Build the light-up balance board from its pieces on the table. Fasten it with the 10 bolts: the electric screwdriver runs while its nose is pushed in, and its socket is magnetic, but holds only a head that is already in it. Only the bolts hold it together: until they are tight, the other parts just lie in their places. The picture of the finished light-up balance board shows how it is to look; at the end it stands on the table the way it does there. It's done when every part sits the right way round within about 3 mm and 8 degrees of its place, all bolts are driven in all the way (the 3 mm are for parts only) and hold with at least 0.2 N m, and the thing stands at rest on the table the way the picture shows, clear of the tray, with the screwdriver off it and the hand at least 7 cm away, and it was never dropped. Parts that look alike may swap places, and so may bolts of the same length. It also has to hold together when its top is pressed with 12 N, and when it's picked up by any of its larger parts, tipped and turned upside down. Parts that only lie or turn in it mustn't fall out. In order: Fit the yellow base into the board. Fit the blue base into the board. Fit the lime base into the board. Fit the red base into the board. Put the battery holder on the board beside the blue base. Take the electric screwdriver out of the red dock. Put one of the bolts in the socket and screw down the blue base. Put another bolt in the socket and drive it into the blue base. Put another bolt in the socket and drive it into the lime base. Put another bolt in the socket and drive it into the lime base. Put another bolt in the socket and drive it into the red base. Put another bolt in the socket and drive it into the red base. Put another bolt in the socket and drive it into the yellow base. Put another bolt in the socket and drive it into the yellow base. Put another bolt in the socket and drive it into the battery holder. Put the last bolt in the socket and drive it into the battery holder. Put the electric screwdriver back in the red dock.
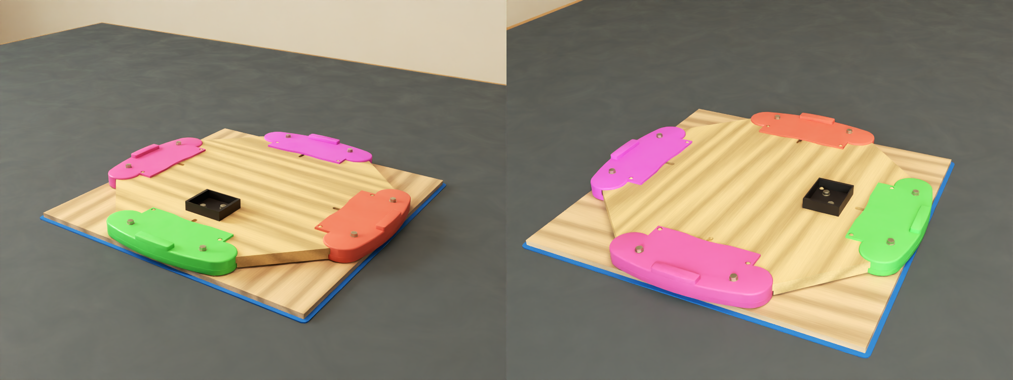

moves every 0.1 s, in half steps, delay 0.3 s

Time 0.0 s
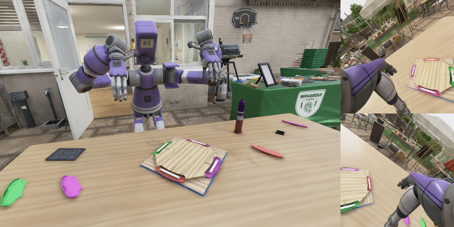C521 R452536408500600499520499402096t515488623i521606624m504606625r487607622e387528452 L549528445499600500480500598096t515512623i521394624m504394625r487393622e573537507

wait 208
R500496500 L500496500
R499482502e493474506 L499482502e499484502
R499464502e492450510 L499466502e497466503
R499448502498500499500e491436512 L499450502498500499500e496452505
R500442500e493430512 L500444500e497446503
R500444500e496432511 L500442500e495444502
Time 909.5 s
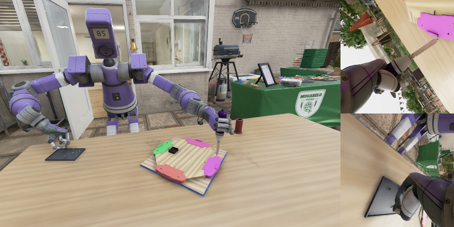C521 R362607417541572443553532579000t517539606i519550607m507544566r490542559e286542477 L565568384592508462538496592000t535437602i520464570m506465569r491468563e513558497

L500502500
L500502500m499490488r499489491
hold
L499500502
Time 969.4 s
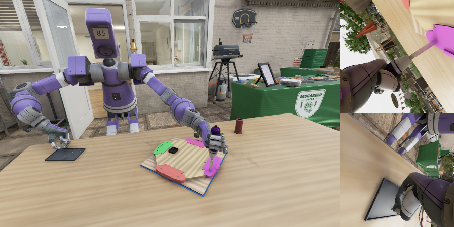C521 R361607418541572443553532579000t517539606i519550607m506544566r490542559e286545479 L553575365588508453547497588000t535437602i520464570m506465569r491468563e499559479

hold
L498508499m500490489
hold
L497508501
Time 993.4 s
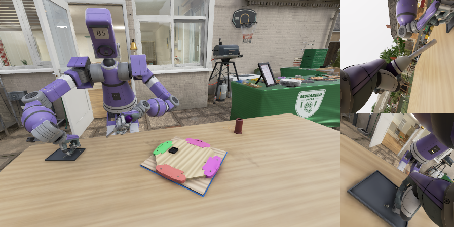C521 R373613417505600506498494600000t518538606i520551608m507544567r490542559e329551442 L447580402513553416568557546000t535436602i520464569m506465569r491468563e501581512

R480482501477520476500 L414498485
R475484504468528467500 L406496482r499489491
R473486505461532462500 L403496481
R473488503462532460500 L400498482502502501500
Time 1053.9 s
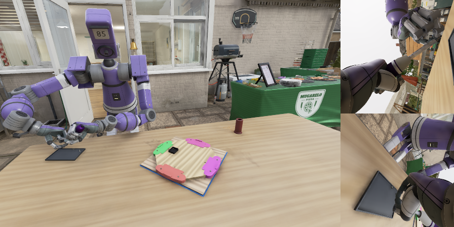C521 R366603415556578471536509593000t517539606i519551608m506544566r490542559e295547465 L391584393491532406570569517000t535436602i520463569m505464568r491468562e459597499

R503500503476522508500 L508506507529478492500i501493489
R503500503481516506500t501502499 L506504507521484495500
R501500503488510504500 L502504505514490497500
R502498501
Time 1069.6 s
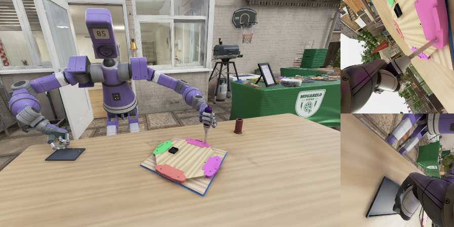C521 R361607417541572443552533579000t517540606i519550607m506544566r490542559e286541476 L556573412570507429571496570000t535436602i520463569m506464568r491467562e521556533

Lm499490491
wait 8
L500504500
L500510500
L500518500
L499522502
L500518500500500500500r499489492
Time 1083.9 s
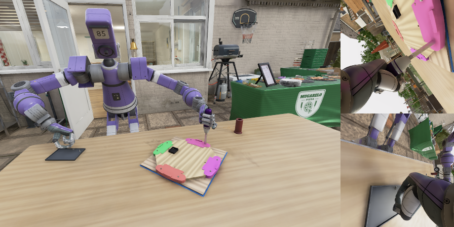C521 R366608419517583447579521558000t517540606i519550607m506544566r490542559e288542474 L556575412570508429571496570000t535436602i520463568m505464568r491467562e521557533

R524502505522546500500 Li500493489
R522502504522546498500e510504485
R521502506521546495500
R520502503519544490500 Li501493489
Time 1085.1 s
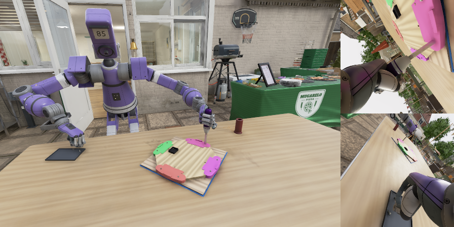C521 R378609423498599488594498467000t517540606i519550607m506544566r490542559e292549470 L556575412570508429571496570000t535436602i520463568m506464568r491467562e521557533

R508510501507522492500
R504514500 Lm499490491
R501514498503504499500
R498510495
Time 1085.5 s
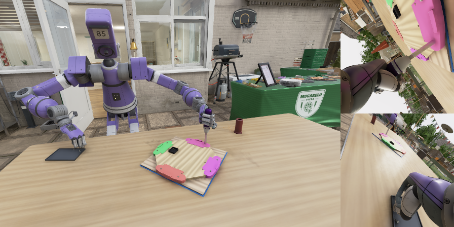C521 R381611424504600496584494446000t517540606i519550607m506544566r490542559e293552472 L556575412570508429571496570000t535436602i520463568m506464568r491467562e521557533

R496506492500500500500
R495504490
R493502489
R493502489
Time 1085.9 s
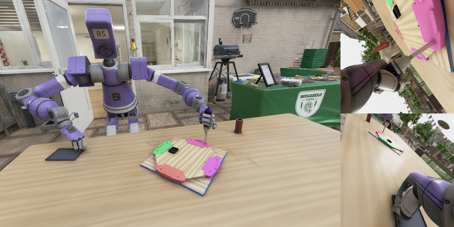C521 R381613423505600497583494444000t517540606i519550607m506544566r490542559e293553472 L556575412570508429571496570000t535436602i520463568m505464568r491467562e521557533

R493502489 Lm500490491
R493504489
R492504486
R491502484 Lm501490491
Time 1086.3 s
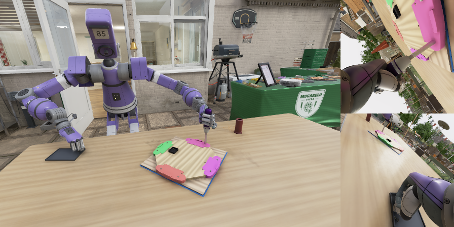C521 R379613421505600496583494444000t517540606i519550607m506544566r490542559e293552471 L556575412570508429571496570000t535436602i520463568m505464568r491467562e521557533

R491496484 Li502493489
R495490490
R500486496
R502486501 Li501493489
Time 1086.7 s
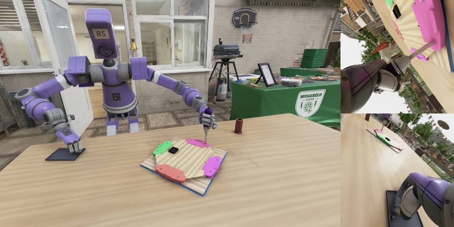C521 R378613418505600496583494444000t517540606i519550607m506544566r490542559e293552471 L556575412570508429571496570000t535436602i520463568m506464568r491467562e521557533

R501488503
hold
hold
hold
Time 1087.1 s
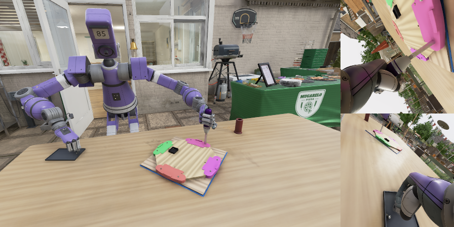C521 R377611418505600496583494444000t517540606i519550607m506544566r490542559e293551471 L556575412570508429571496570000t535436602i520463568m506464568r491467562e521557533

hold
hold
Lm500489492
hold
hold
Lm499490491
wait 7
Lm500490491
hold
Li500493489
Lm501489491
hold
Li501493489
hold
hold
hold
hold
L500508500
L500506500
L498500499
L497492501m500489491
L497484501
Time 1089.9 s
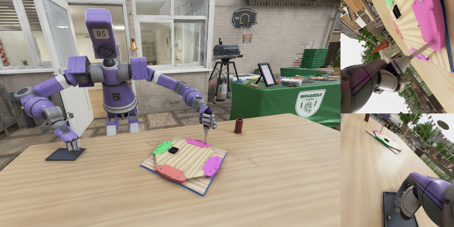C521 R378610418505600496583494444000t517540606i519550607m506544566r490542559e292551471 L556575412570508429571496570000t535436602i520463568m506464568r491467562e521557533

L498476499i501493489
R500498500 L494462500499500502500r499489492
R498496499 L485460499500502504500
R488488493500504500500t500501499i500500499m500500501r500499502 L467470498501504509500m499489491
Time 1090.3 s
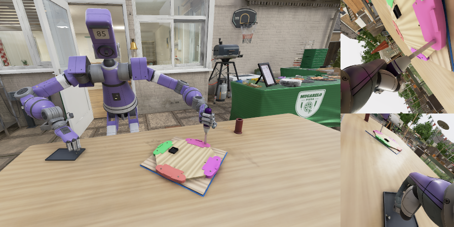C521 R378611418504600496583494444000t517540606i519550607m506544566r490542559e293551471 L556573412570507429571496570000t535436602i520463568m506464568r491467562e521555534

R473482486501508503500t500498500i499505500m500499505r500499505 L444484496503506514500
R451480471503514503500t500495501i499508501m500500505r500498507 L419500495503508520500
R431482457505520504500t500495501i499507501m500501504 L403506491504508525500
R418482450505524504500m500500502r500500503e483466511 L397510491504510525500
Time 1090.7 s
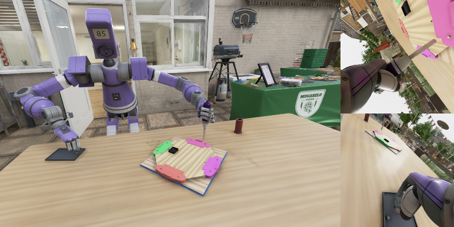C521 R376609417504600496582494443000t517540606i519551607m506544567r490541560e292549471 L551567411569510428573499569000t535436602i520463568m505464568r491467562e524549535

R420484451503524503500m500500502 L398506492504510523500
R438488462503518503500i500501500 L396510493504510525500e499502487
R462492477501510503500m500500502 L395512495504510525500
R481494489501506503500 L395512495504512525500
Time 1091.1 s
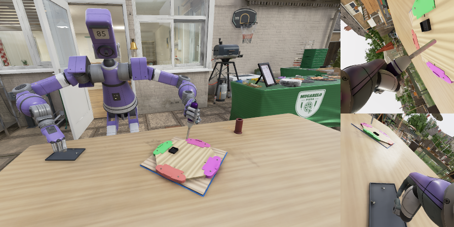C521 R364605410501600499575498433001t517536607i518558608m506544572r490540566e289545473 L534568409563520425575508565000t535436602i520463568m505464568r491467562e524548534

L400512494504510525500
L398508494504510525500m500490491
R500500500 L396510493504510525500
L400508494504510525500
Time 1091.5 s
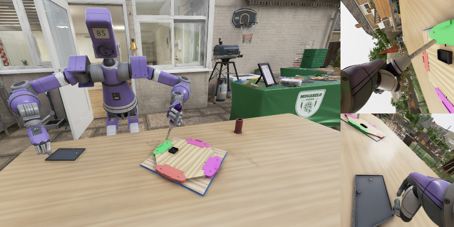C521 R355603404500600500568501426002t517535607i518559608m506544574r490540566e288541474 L509571407552533421578521559000t535436602i520463568m505464568r491467562e523552530

L401510497504512525500e482538470
L401510497504512525500
L395514495503510527500
L398512494504510525500m501490491e462550464
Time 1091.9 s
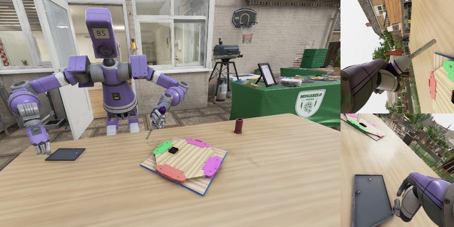C521 R355603404499600500568501426002t517535607i518559608m506544574r490540566e288542474 L487574405540542418577534555000t535436602i520463568m505464568r491467562e519561524

L402514493504510525500
L406512495504510525500
L410512496504510523500
L429508497502508518500
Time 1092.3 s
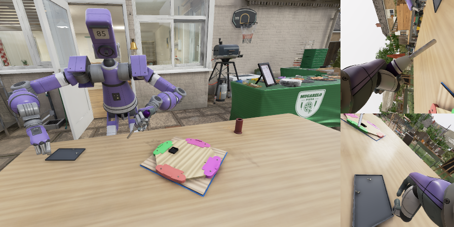C521 R355603404499600500568501426002t517535607i518559608m506544574r490540566e288542474 L466577404526549417574546550000t535436602i520463568m506464568r491467562e511572517

L456506496502504511500
L479504499
L494500500501502503500
Lm500489491
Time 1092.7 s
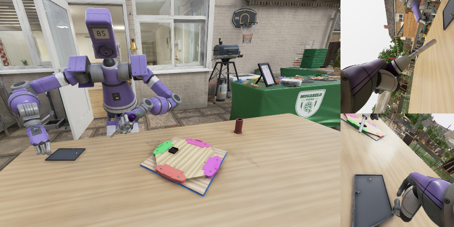C521 R354603404499600500568501426002t517535607i518559608m506544574r490540566e288542474 L449580403514553416569555546000t535436602i520463568m506464568r491467562e503580513

Lr500489491
hold
hold
Lm499490492r499489491
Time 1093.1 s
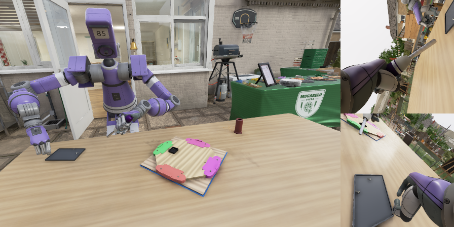C521 R355603404499600500568501426002t517535607i518559608m506544574r490540566e288542474 L447580402512553416569556546000t535436602i520463568m506464568r491467562e502580512

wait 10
Lm500490491r498489492
hold
hold
hold
hold
hold
Li502493489m501489491
Lr500489491
hold
Li501493489
hold
hold
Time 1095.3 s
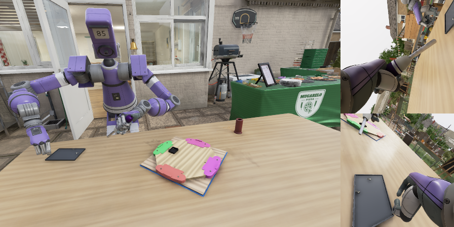C521 R355603404499600500568501426002t517535607i518559608m506544574r490540566e288542474 L447580402512553416569556546000t535436602i520463568m506464568r491467562e502580512

hold
hold
Lm499489492
hold
hold
hold
hold
Li500493489m500490491r498489492
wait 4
Li501493489
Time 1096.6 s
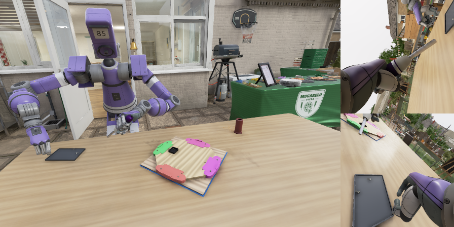C521 R355603404499600500568501426002t517535607i518559608m506544574r490540566e288542474 L447580402512553416569556546000t535436602i520463568m505464568r491467562e502580512

Lr500489492
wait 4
Lr499489491
hold
R506502502498502499500t500497500i499503500
R516504508496506499500
R533508519494514500500
R551510528492520499500
R566514533490526498500
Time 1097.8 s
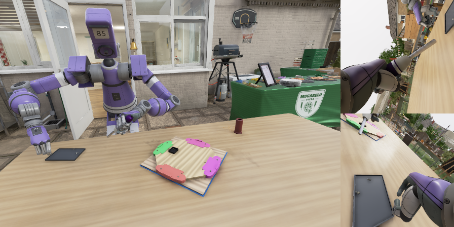C521 R356604404500600499566499425004t517533607i518561608m506544574r490540566e288542474 L447580402512553416569556546000t535436602i520463568m505464568r491467562e502580512

R574516536490528498500
R568518534490526498500
R553518524490520498500
R527514512494512500500
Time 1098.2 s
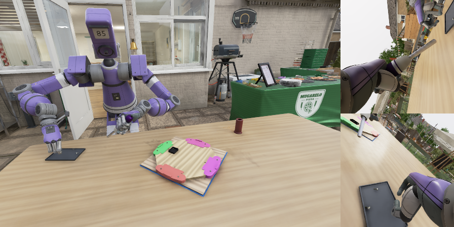C521 R368606411500600493553494415006t517532607i518562608m506544574r490540566e291549473 L447580402512553416569556546000t535436602i520463568m505464568r491467562e502580512

R512512507
R502506501
R498504499
Li502493489
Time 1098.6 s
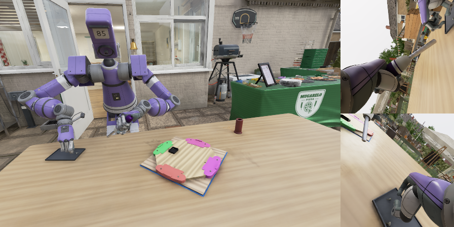C521 R376609414500599488544489411006t517532607i518562608m506544574r490540566e295557471 L447580402512553416569556546000t535436602i520463568m505464568r491467562e502580512

hold
hold
Li501493489
hold
hold
hold
Lm501489492
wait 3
Lm500490491
hold
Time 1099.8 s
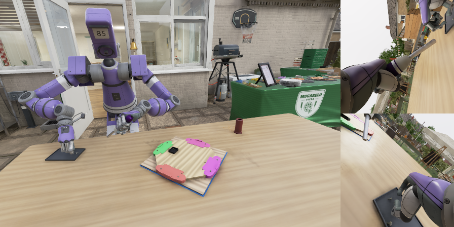C521 R375610414499599488544490411006t517532607i518562608m506544574r490540566e295557471 L447580402512553416569556546000t535436602i520463568m506464568r491467562e502580512

Li500493489
Lm499490491
hold
hold
hold
Li501493489
hold
hold
hold
hold
Lm500489492
hold
hold
hold
Lr498489492
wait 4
Lr499489491
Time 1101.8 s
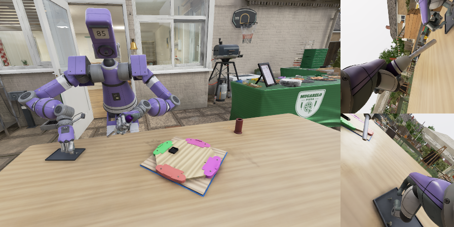C521 R375610414499599488544490411006t517532607i518562608m506544574r490540566e295557471 L447580402512553416569556546000t535436602i520463568m505464568r490467562e502580512

Lm501490491
Lr500489491
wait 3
Li501493489
Lm500490491
hold
hold
R501500503
R506502507 Lm499490491r499489492
R512506509500498500500
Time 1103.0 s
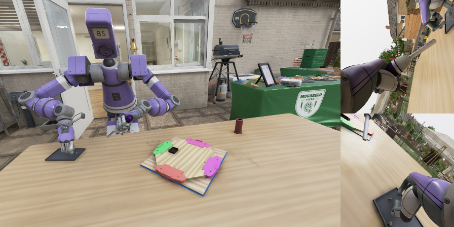C521 R375610414499599488544490411006t517532607i518562608m506544574r490540566e295557471 L447580402512553416569556546000t535436602i520463568m506464568r491467562e502580512

R515512510
R514514509500498500500
R508512507500498500500
R503508503
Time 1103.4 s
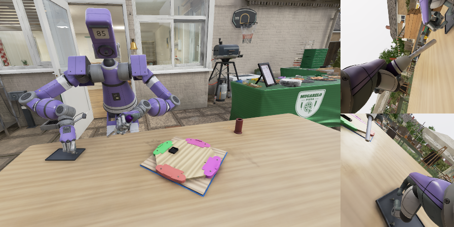C521 R377611415500599488545489411006t517532607i518562608m506544574r490540566e296558471 L447580402512553416569556546000t535436602i520463568m505464568r491467562e502580512

R500504500
hold
hold
hold
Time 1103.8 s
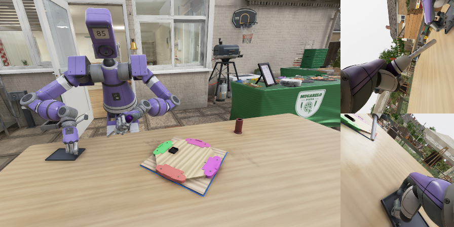C521 R378613416500599488546490412006t517532607i518562608m506544574r490540566e297560471 L447580402512553416569556546000t535436602i520463568m505464568r491467562e502580512

Lm500489492
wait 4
Lm501490491
R500504500
R500506500
R502506501
R502504501
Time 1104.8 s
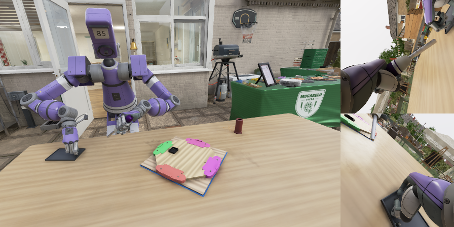C521 R378613416500599488546489412006t517532607i518562608m506544574r490540566e297560471 L447580402512553416569556546000t535436602i520463568m506464568r491467562e502580512

Lm500490491
R500504500
hold
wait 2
Lm499490491
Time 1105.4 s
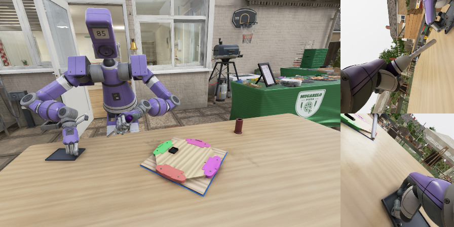C521 R379614416500599488546490412005t517532606i518562608m506544574r490540566e297560471 L447580402512553416569556546000t535436602i520463568m506464568r491467562e502580512

Rt501499501e503518514 Lr499489491
hold
hold
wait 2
Rt501498501
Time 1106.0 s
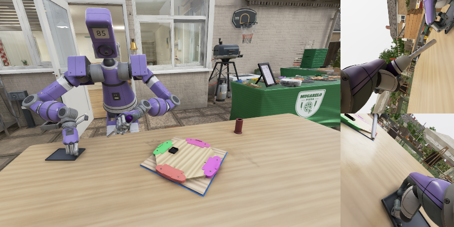C521 R379614416500599488546489412006t518532606i518562608m506544574r490540566e298562473 L447580402512553416569556546000t535436602i520463568m505464568r491467562e502580513

hold
R499504502t500502501i500496500
Rt500504501i501495500 Lm500489492
Ri501495500
Rt500503500i501495500
Ri500495500
R500504500i500495500
Rt500501501i500496500
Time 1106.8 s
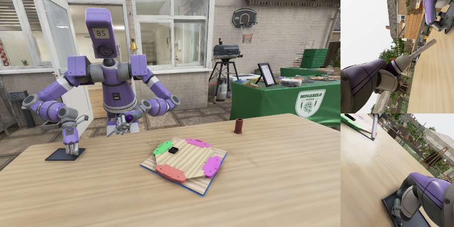C521 R379614416500599488546489412000t517536606i519557608m506544574r490540566e298562473 L447580402512553416569556546000t535436602i520463568m505464568r491467562e502580513

Rt500502501
Rt500503501 Lm501490491
Rt500504500
Rt500500499i500498499
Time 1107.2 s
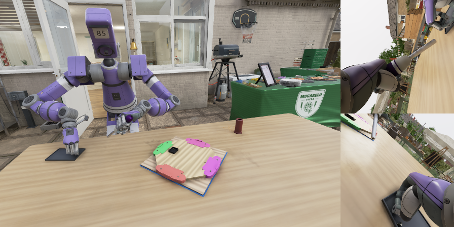C521 R379614416500599488546489412000t517537606i519552608m506544574r490540566e298562473 L447580402512553416569556546000t535436602i520463568m505464568r491467562e502580513

Rt501502498i501496498m500500498r500500498
Rm500500497r500500497
Rm500500497
Rm500500497r500500497 Lm500490491
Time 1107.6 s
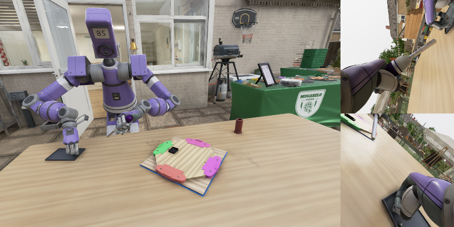C521 R379614416500599488546489412000t517539606i519552608m506544574r490540566e298562473 L447580402512553416569556546000t535436602i520463568m506464568r491467562e502580513

Rm500500497r500500497
Rm500500497
R499502502m500500497r500501498
R499500502r500501498 Lm499489492
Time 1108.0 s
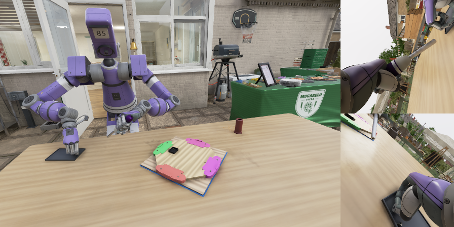C521 R379614416500599488546489412000t518539606i520551608m507544570r490541562e298562473 L447580402512553416569556546000t535436602i520463568m506464568r491467562e502580513

R499496502m500500498
R499494502
hold
hold
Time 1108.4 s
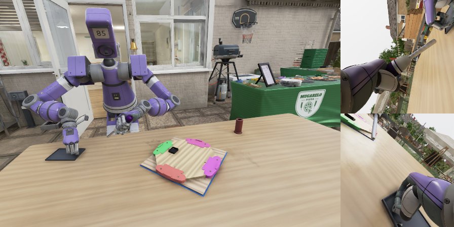C521 R379614416500599488546490412000t518538606i520551608m507544567r490541559e298562473 L447580402512553416569556546000t535436602i520463568m505464568r491467562e502580513

hold
Lm500490491
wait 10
R498498499500498500500
R499492497499496502500
R497486497499490504500
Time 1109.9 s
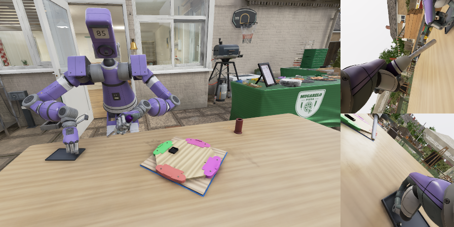C521 R379613416500599488546489412000t518538606i520551608m507544566r490541559e298562473 L447580402512553416569556546000t535436602i520463568m505464568r491467562e502580513

R496484500496476509500 Lm501490492
R492486499495462513500
R489490500492452516500
R487492500491446518500 Lr499489492
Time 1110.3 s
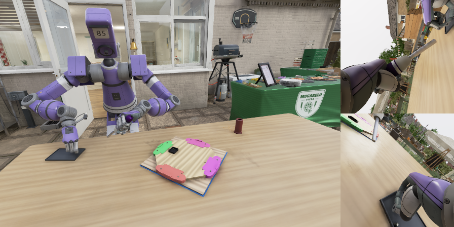C521 R378611416498599487551490414000t518538606i520551608m507544566r490541559e297561473 L447580402512553416569556546000t535436602i520463568m505464568r491467562e502580513

R487494501490444520500
R487494500492444521500
R487496501492446521500 Lm500490491
R489496502490446520500
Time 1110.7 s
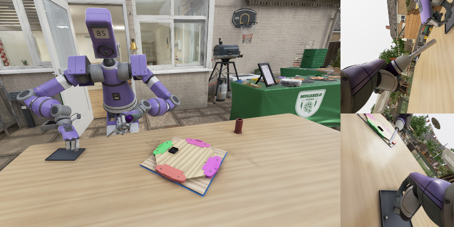C521 R375609416491597478581495442000t518538606i520551608m507544566r490541559e293552472 L447580402512553416569556546000t535436602i520463568m506464568r491467562e502580513

R489496502491448518500
R489496502490448515500 Lm499490491
R487496501488450515500
R487498501487452512500 L494498500
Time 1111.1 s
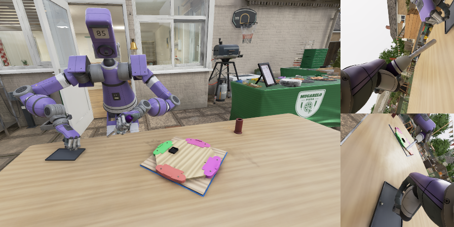C521 R373608416487594468597505477000t518538606i520551608m507544566r490541559e292547470 L447580402512553416569556546000t535436602i520463568m506464568r491467562e502580513

R489498502486454508500t500502499 L482498497
R488498504485456505500 L462498494e479514477
R484498503482456502500 L438500489
R485496501482456502500 L420500485
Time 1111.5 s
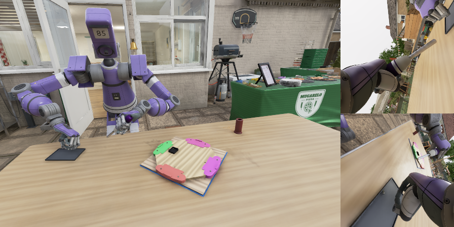C521 R371608415493590456599513510000t518538606i520551608m507544566r490541559e290544471 L446580402512553416569556546000t535436602i520463568m505464568r491467562e501580512

R485498501482458502500 L410498483
R487498501483458500500 L406500484
R487498501485458501500 L406498484
R487496501484458503500 L410498483m500489492e424518457
